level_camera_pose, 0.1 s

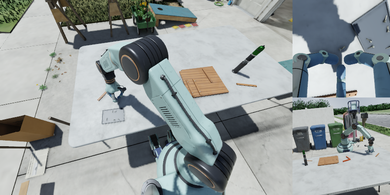R -211 623 317, 4 94 -33, -80 -17 -58, 13, tips 0 -15 132, 12 7 132, -13 7 133. Base. Head -14 62. Camera 650, 0 88 47, 100 0 0
R447656329504594467420483442013t500500500i500500500m500500500 B500500500 E500500

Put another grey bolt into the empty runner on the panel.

R447656329503594467419483443013i499499500 E499499
